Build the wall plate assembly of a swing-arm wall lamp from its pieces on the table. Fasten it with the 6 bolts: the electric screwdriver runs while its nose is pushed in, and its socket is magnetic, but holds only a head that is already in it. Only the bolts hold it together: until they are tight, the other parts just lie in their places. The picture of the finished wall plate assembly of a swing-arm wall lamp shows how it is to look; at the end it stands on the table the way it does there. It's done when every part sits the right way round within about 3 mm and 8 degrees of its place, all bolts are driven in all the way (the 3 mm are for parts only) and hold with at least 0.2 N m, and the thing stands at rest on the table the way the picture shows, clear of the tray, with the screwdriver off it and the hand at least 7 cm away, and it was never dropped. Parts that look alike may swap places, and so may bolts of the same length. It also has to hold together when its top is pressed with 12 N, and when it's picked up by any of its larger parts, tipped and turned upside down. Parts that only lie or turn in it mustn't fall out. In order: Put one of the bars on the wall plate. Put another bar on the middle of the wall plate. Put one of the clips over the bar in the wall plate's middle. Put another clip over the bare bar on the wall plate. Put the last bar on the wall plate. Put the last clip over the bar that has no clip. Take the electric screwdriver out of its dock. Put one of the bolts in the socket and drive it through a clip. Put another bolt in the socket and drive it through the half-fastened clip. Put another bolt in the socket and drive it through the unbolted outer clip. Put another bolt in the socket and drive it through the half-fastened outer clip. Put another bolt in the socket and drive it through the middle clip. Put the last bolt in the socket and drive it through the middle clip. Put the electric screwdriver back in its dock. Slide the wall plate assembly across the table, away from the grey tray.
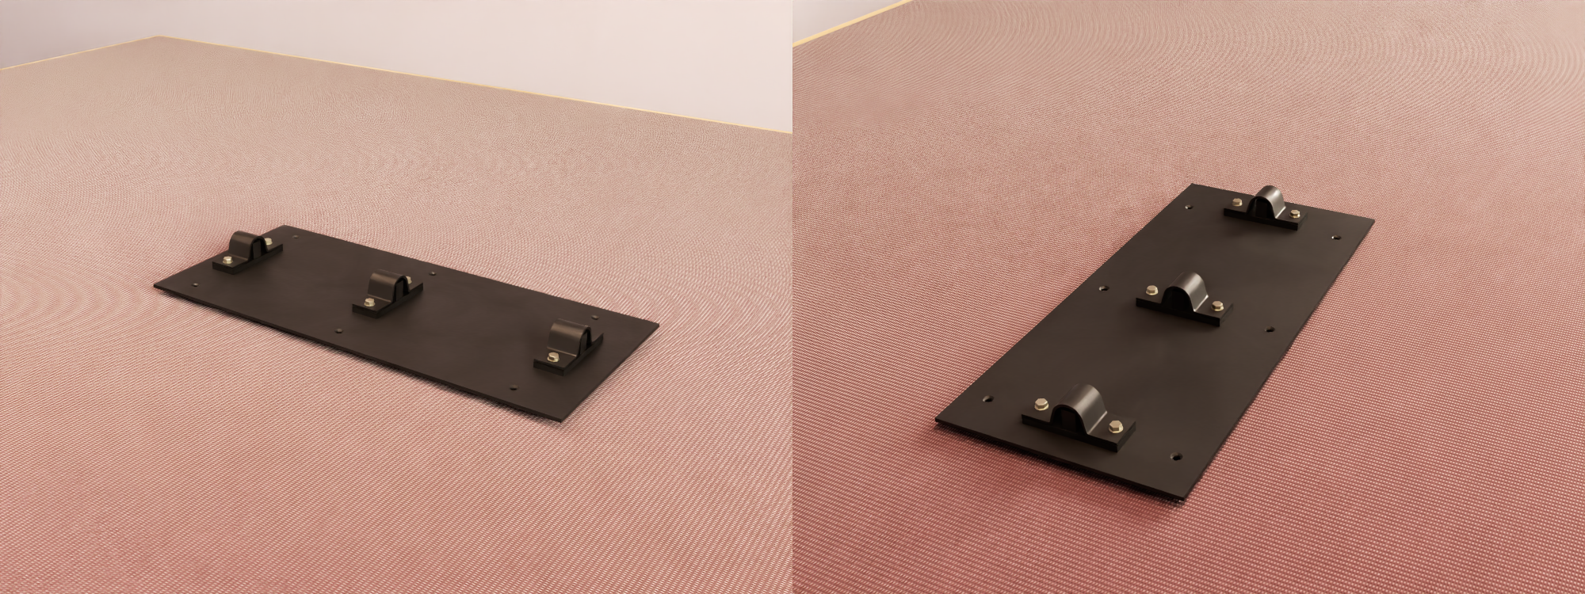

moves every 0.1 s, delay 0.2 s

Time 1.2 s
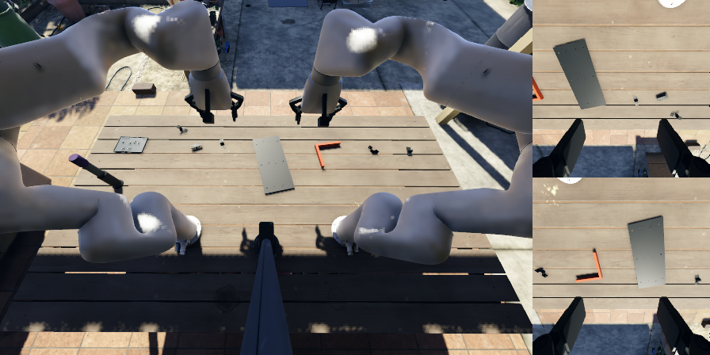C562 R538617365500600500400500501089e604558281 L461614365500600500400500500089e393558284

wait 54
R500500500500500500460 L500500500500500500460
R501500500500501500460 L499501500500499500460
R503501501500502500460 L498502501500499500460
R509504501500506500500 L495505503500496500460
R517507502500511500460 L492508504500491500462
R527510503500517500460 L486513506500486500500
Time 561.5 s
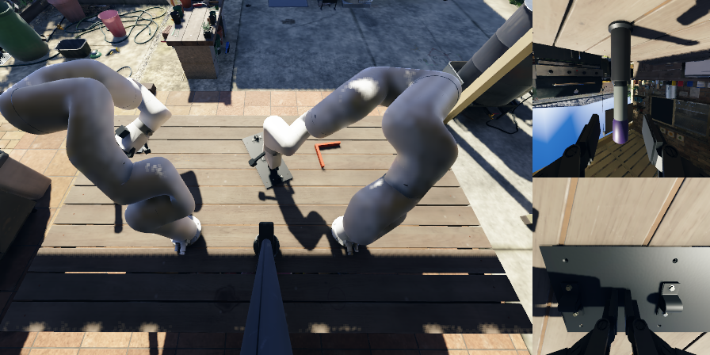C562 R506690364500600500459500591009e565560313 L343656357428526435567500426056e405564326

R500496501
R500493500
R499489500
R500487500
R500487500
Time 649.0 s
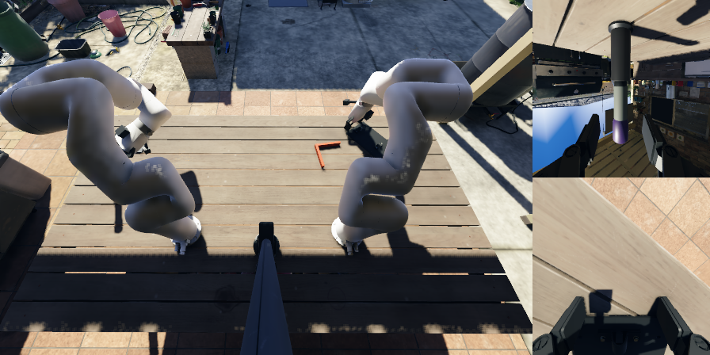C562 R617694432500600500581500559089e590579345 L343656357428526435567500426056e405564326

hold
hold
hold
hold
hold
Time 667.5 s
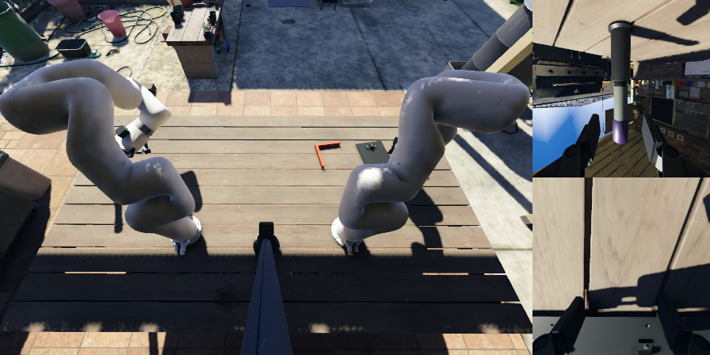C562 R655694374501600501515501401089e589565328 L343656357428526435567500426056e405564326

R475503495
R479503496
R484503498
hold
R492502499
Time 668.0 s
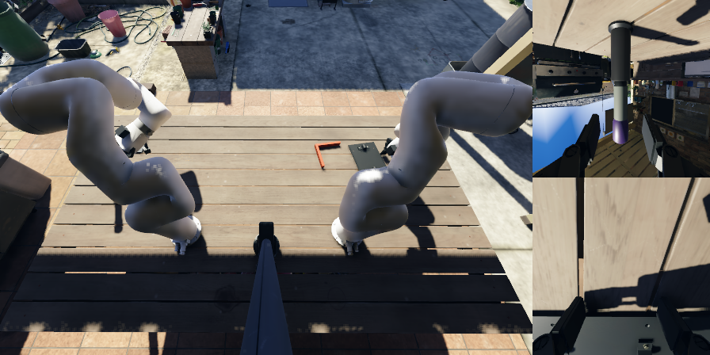C562 R646694372501600501515501401089e587562324 L343656357428526435567500426056e405564326

hold
hold
hold
hold
hold
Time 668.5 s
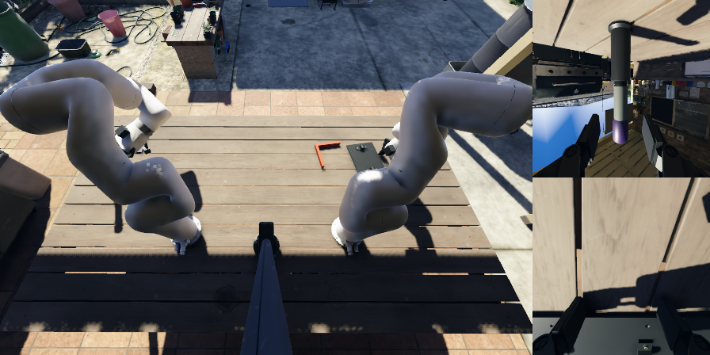C562 R644694372500600500515500401089e586562324 L343656357428526435567500426056e405564326

hold
hold
hold
hold
hold
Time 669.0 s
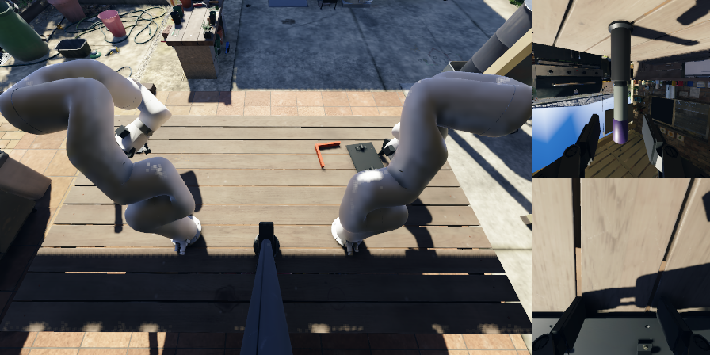C562 R644694372500600500515500401089e586562324 L343656357428526435567500426056e405564326

hold
hold
hold
hold
hold
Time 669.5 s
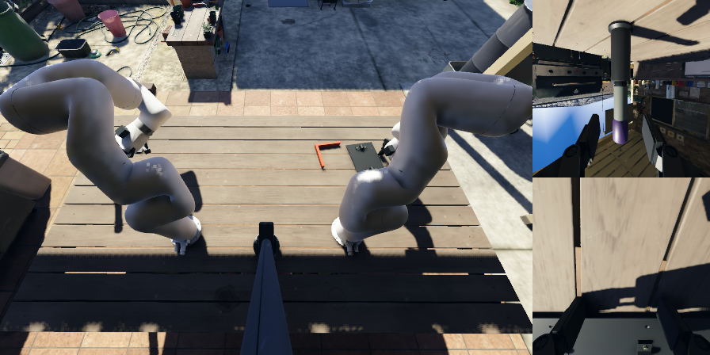C562 R644694372500600500515500401089e586562324 L343656357428526435567500426056e405564326

hold
hold
hold
hold
hold
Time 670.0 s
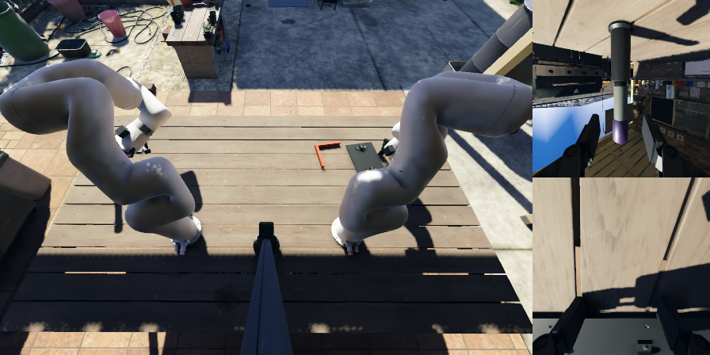C562 R644694372500600500515500401089e586562324 L343656357428526435567500426056e405564326

hold
hold
hold
hold
hold
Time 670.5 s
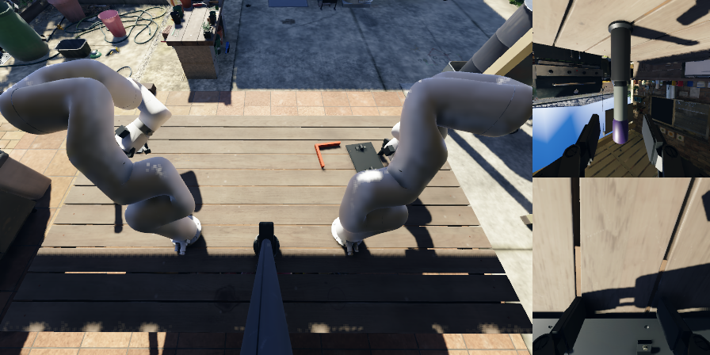C562 R644694372500600500515500401089e586562324 L343656357428526435567500426056e405564326

hold
hold
hold
hold
hold
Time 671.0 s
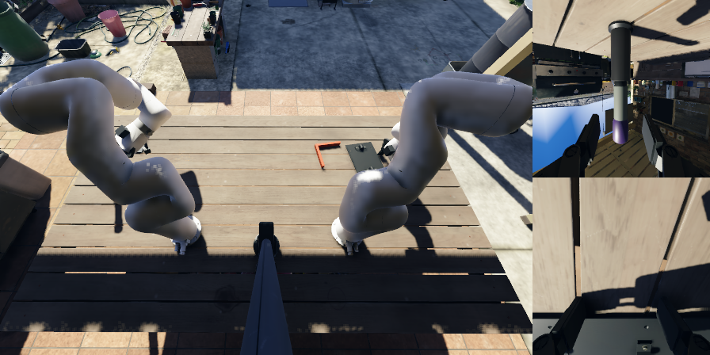C562 R644694372500600500515500401089e586562324 L343656357428526435567500426056e405564326

hold
hold
hold
hold
hold
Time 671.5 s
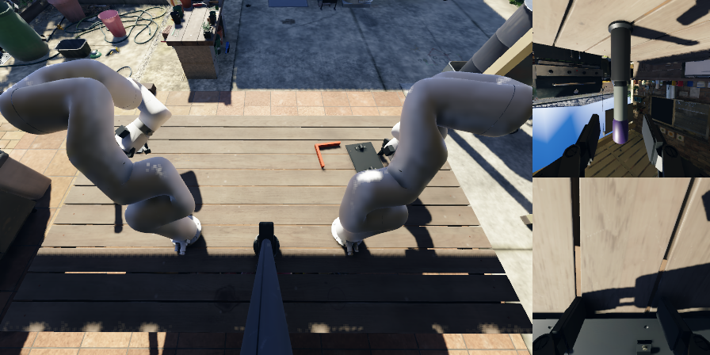C562 R644694372500600500515500401089e586562324 L343656357428526435567500426056e405564326

hold
hold
hold
hold
hold
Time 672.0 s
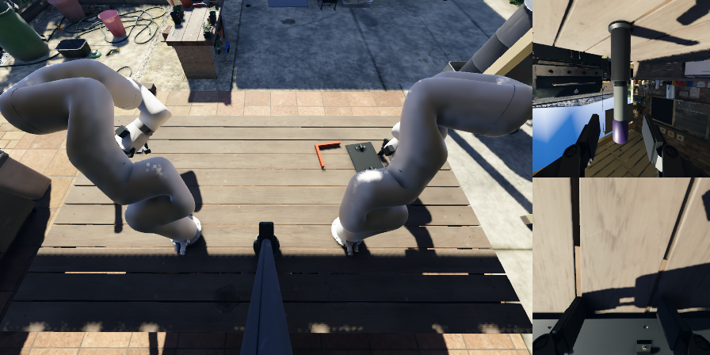C562 R644694372500600500515500401089e586562324 L343656357428526435567500426056e405564326

hold
hold
hold
hold
hold
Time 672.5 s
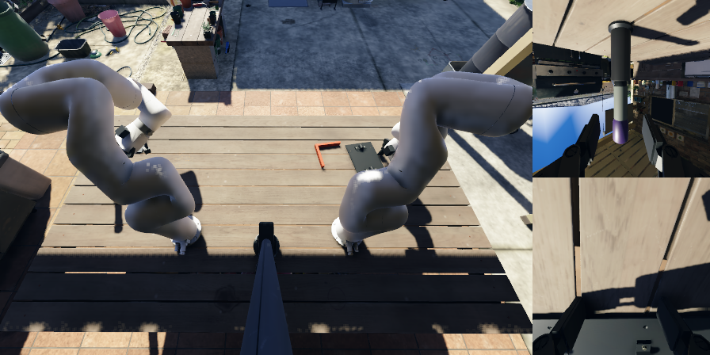C562 R644694372500600500515500401089e586562324 L343656357428526435567500426056e405564326

hold
hold
hold
hold
hold
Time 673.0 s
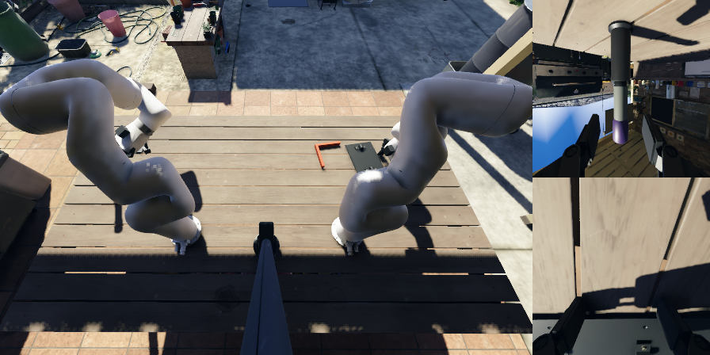C562 R644694372500600500515500401089e586562324 L343656357428526435567500426056e405564326

hold
hold
hold
hold
hold
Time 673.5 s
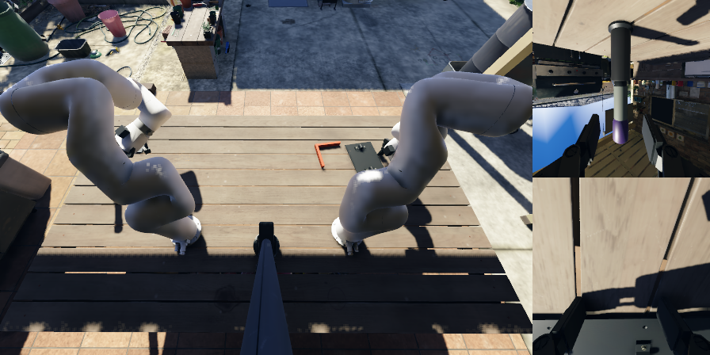C562 R644694372500600500515500401089e586562324 L343656357428526435567500426056e405564326

R499500499
R497500499
R494500499
R490501498
R487501497
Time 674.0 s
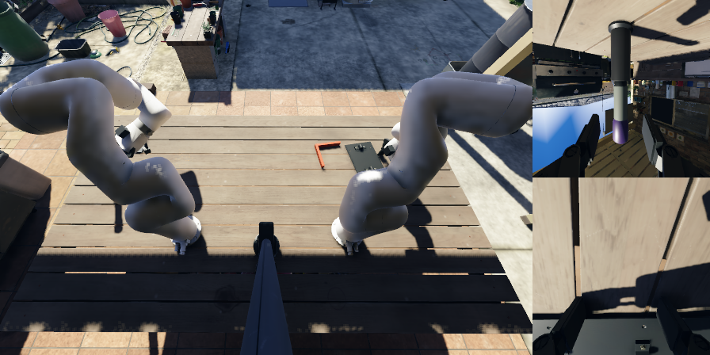C562 R643694372500600500515500401089e586562323 L343656357428526435567500426056e405564326

R483501496
R480502496
R480502496
R479502496
R478502496
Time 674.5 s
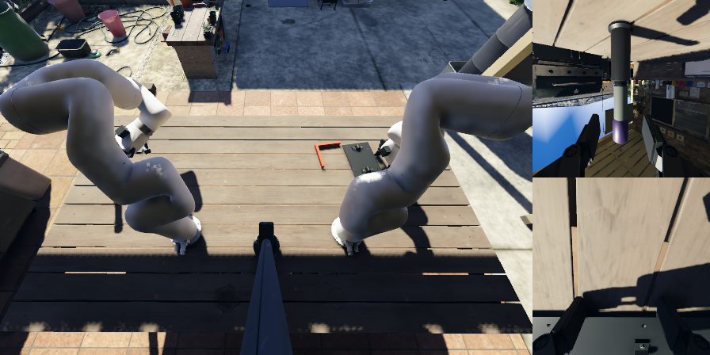C562 R638694371501600501515501401088e585560320 L343656357428526435567500426056e405564326

R477502496
R477502497
R477502497
R476502497
R475502497
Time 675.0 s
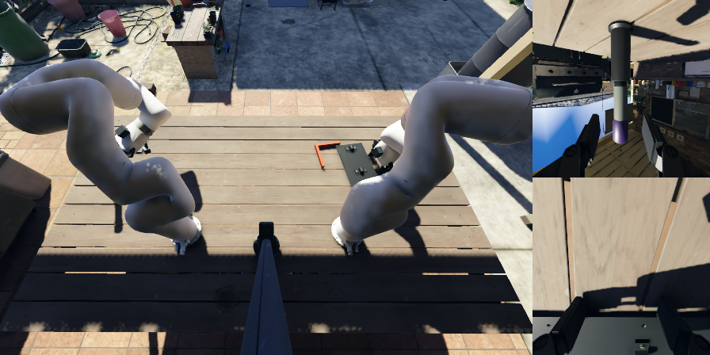C562 R629694370501600501515501401089e583558315 L343656357428526435567500426056e405564326

R475502496
R477502496
R479501495
R480501496
R482502497
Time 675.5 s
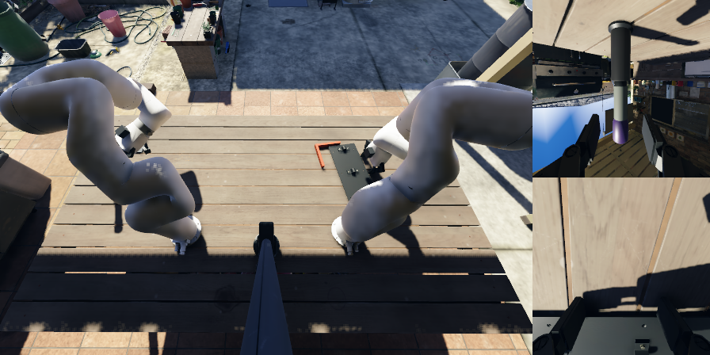C562 R620694369501600501515501401089e583557310 L343656357428526435567500426056e405564326

R483502498
R485501497
R487501497
R490501498
hold
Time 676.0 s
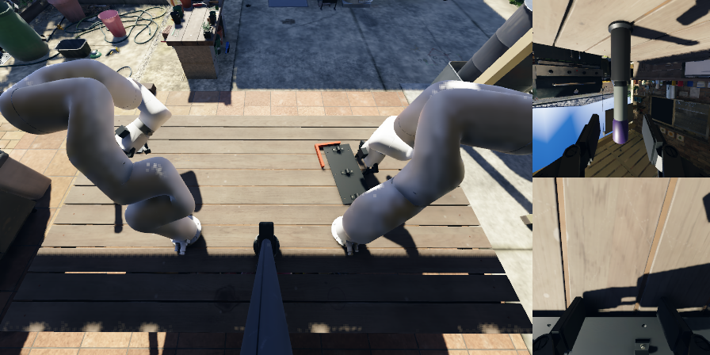C562 R613694368501600500515500401089e583556308 L343656357428526435567500426056e405564326

R495501499
hold
R497501499
hold
hold
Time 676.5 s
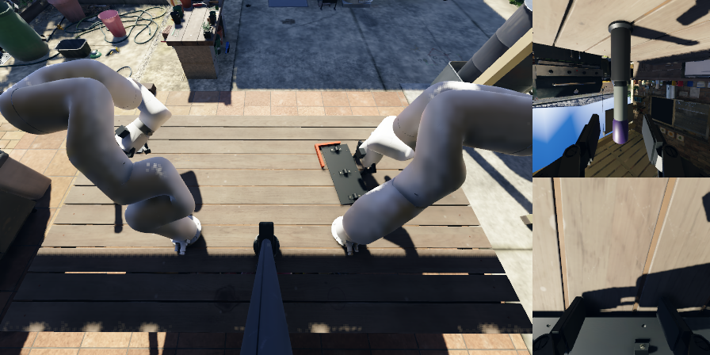C562 R612694368500600500515500401089e583556308 L343656357428526435567500426056e405564326

hold
hold
hold
hold
hold
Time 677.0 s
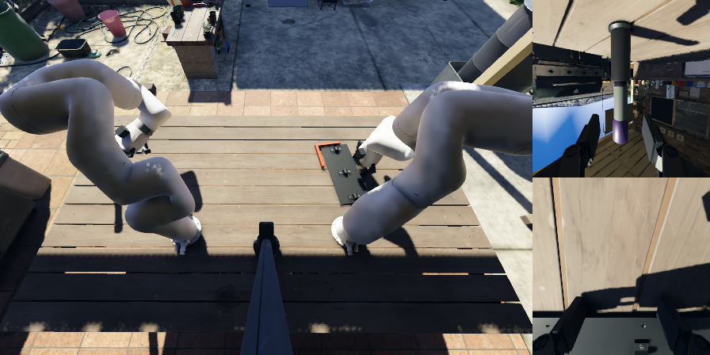C562 R612694368500600500515500401089e583556308 L343656357428526435567500426056e405564326

hold
hold
hold
hold
hold
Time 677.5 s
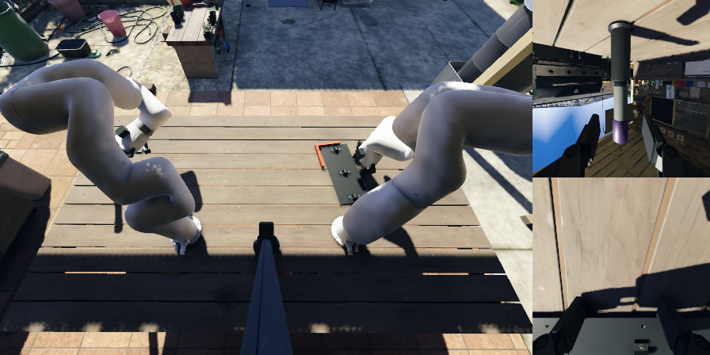C562 R611694368500600500515500401088e583556308 L343656357428526435567500426056e405564326

hold
hold
hold
hold
hold
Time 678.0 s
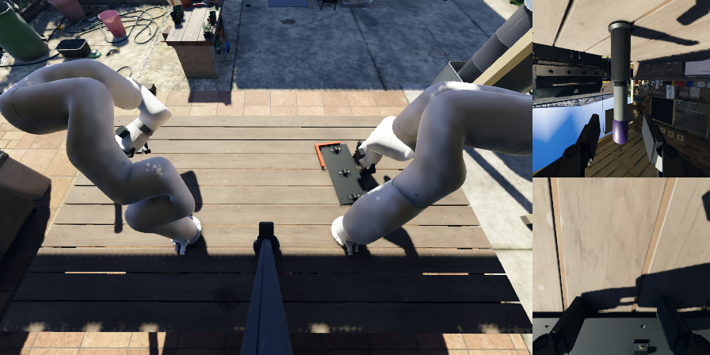C562 R611694368500600500515500401089e583556308 L343656357428526435567500426056e405564326

hold
hold
hold
hold
hold
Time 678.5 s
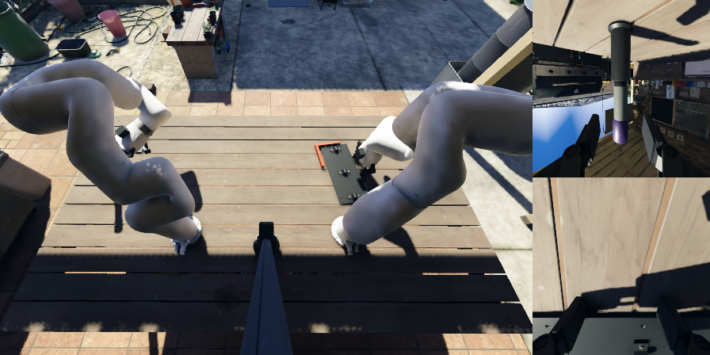C562 R611694368500600500515500401089e583556308 L343656357428526435567500426056e405564326

hold
hold
hold
hold
hold
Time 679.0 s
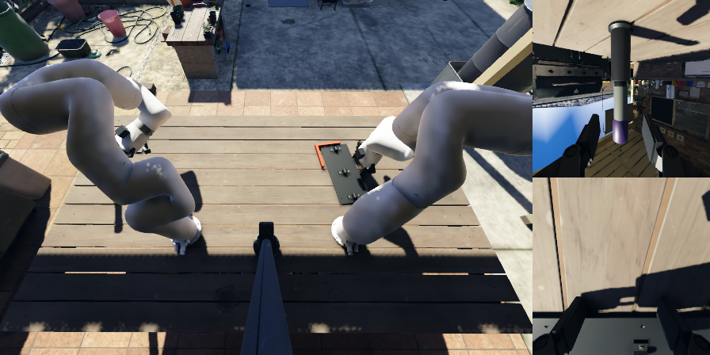C562 R611694368500600500515500401089e583556308 L343656357428526435567500426056e405564326

hold
hold
hold
hold
hold
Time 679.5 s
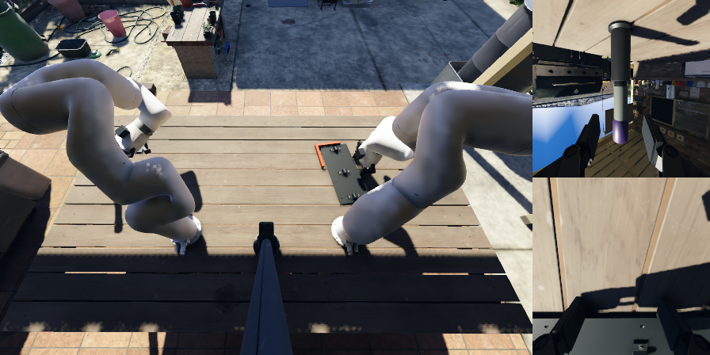C562 R611694368500600500515500401089e583556308 L343656357428526435567500426056e405564326

hold
hold
hold
hold
hold
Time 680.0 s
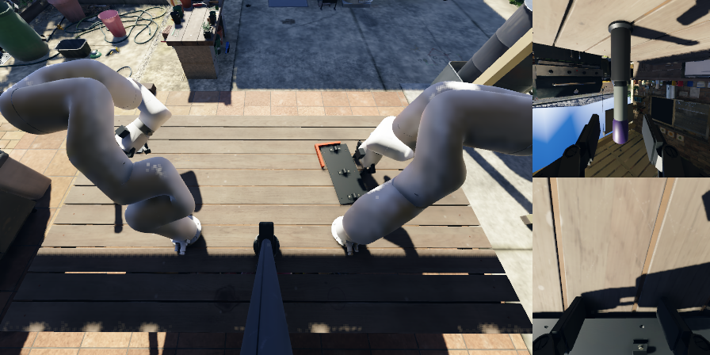C562 R611694368500600500515500401089e583556308 L343656357428526435567500426056e405564326

hold
hold
hold
hold
R499500500
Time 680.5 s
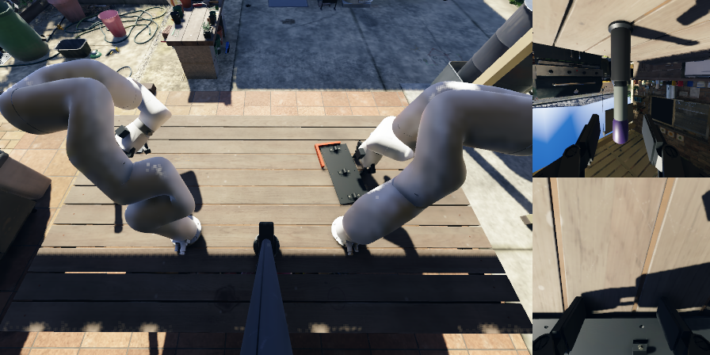C562 R611694368500600500515500401089e583556308 L343656357428526435567500426056e405564326

R498501500
R496501500
R495501500
R494501500
R493500499
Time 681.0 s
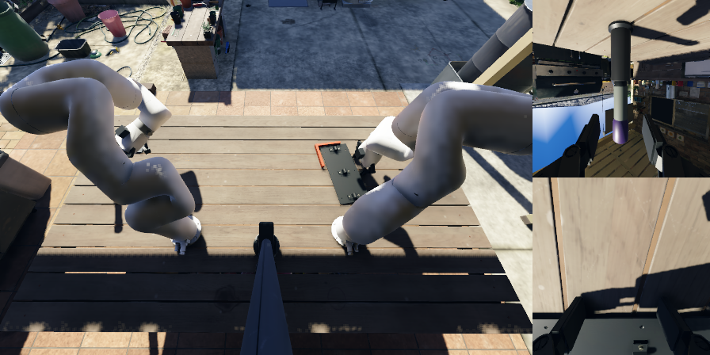C562 R611694368500600500515500401089e583556308 L343656357428526435567500426056e405564326

R493500499
R500500500500500500500
hold
hold
hold
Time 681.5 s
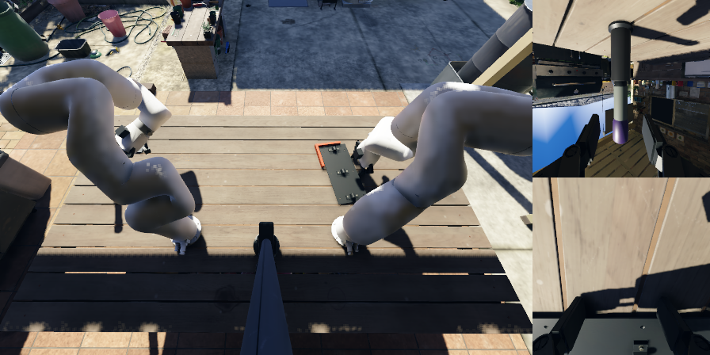C562 R610694368501600500515500401089e583556307 L343656357428526435567500426056e405564326

hold
hold
hold
hold
hold
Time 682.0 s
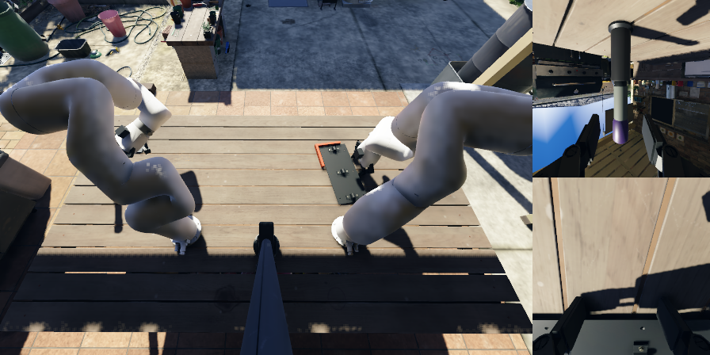C562 R610694368500600500515500401089e583556307 L343656357428526435567500426056e405564326

hold
hold
hold
hold
hold
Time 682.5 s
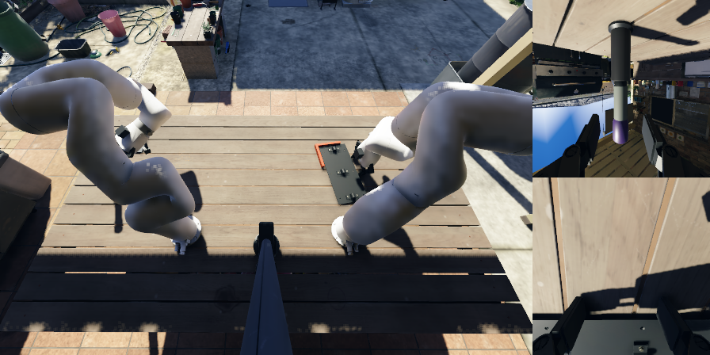C562 R610694368500600500515500401089e583556307 L343656357428526435567500426056e405564326

hold
hold
hold
hold
hold
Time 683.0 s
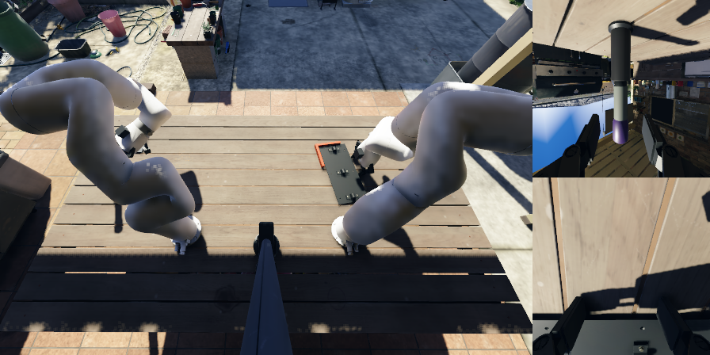C562 R610694368500600500515500401089e583556307 L343656357428526435567500426056e405564326

hold
hold
hold
hold
hold
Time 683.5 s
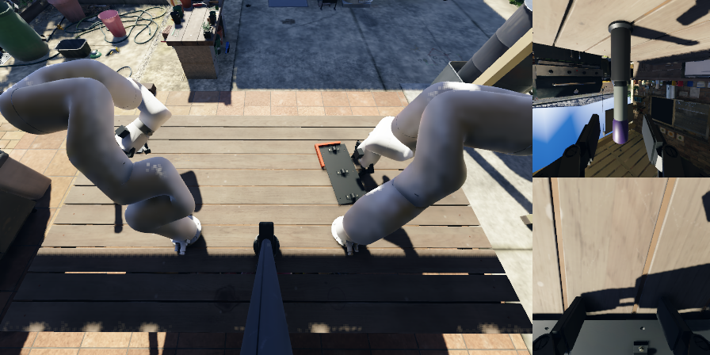C562 R610694368500600500515500401089e583556307 L343656357428526435567500426056e405564326

hold
hold
hold
hold
hold
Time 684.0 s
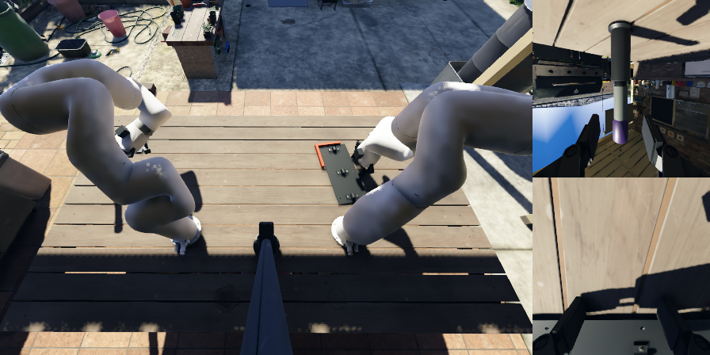C562 R610694368500600500515500401089e583556307 L343656357428526435567500426056e405564326

hold
hold
hold
hold
hold
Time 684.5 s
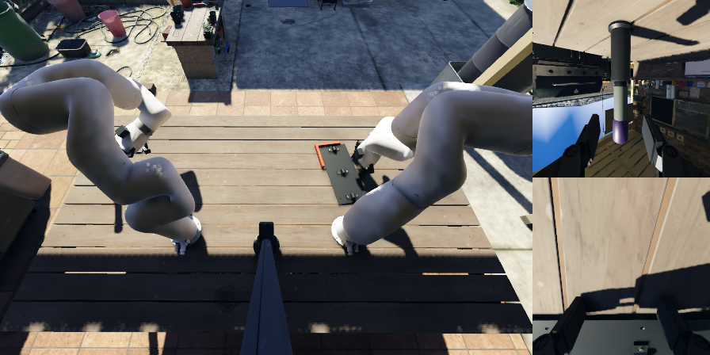C562 R610694368500600500515500401089e583556307 L343656357428526435567500426056e405564326

hold
hold
hold
hold
hold
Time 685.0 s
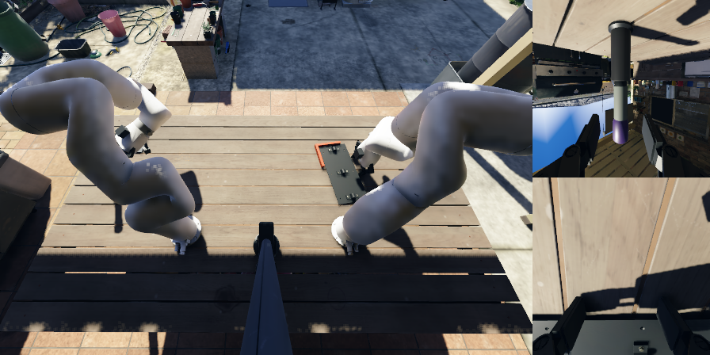C562 R610694368500600500515500401089e583556307 L343656357428526435567500426056e405564326

hold
hold
hold
hold
hold
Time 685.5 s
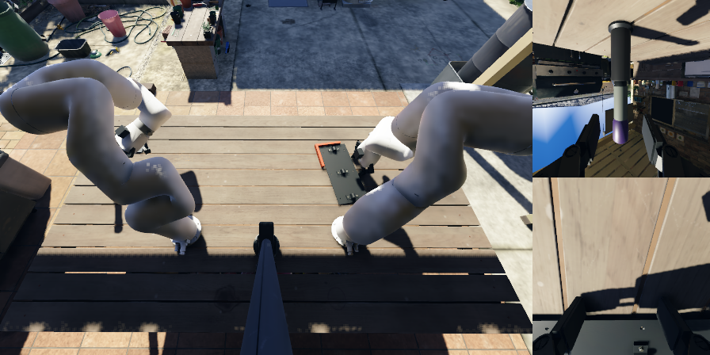C562 R610694368500600500515500401089e583556307 L343656357428526435567500426056e405564326

hold
hold
hold
hold
hold
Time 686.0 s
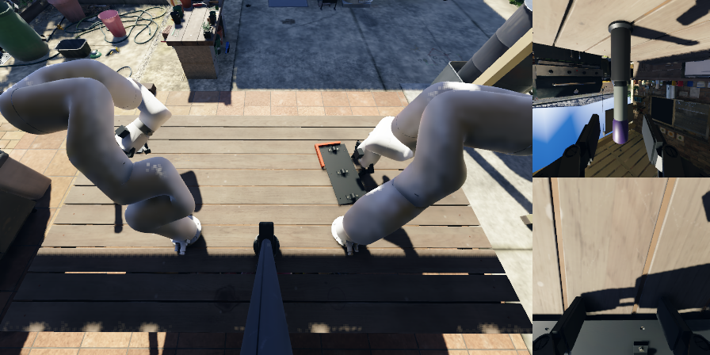C562 R610694368500600500515500401089e583556307 L343656357428526435567500426056e405564326

hold
hold
hold
hold
hold
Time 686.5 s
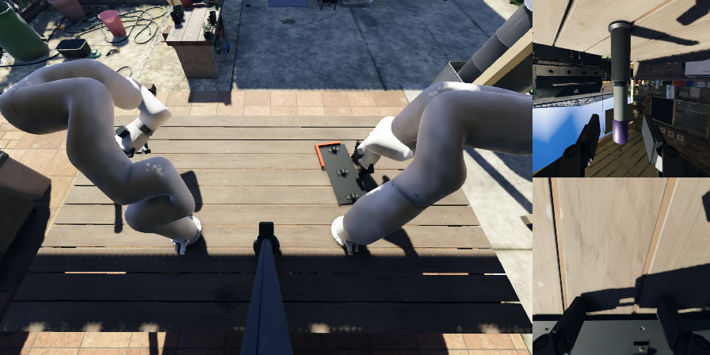C562 R610694368500600500515500401089e583556307 L343656357428526435567500426056e405564326

hold
hold
hold
hold
hold
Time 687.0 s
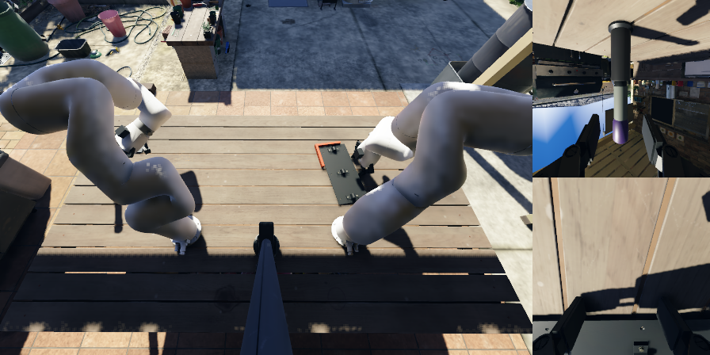C562 R610694368500600500515500401089e583556307 L343656357428526435567500426056e405564326

hold
R500500499
R499500499
R498500499
R498500500
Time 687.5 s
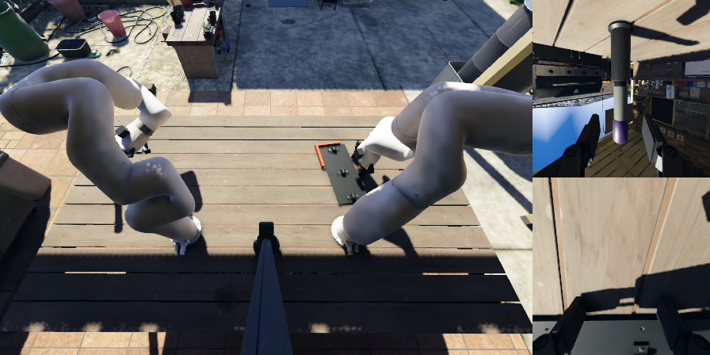C562 R610694368500600500515500401089e583556307 L343656357428526435567500426056e405564326

R498500500
R497500500
R496500499
hold
R496500499
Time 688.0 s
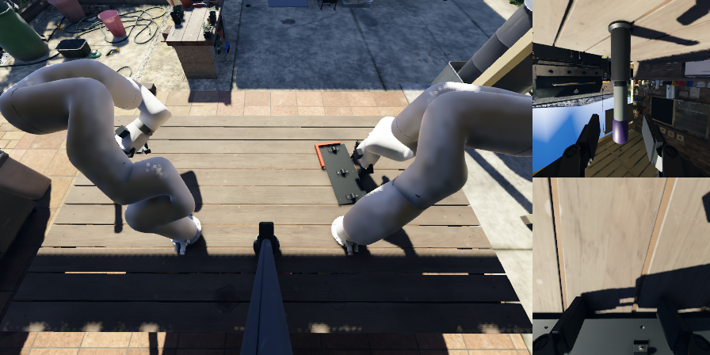C562 R609694368501600500515500401089e583556307 L343656357428526435567500426056e405564326

R496500499
R495500499
R495501499
hold
R496501499
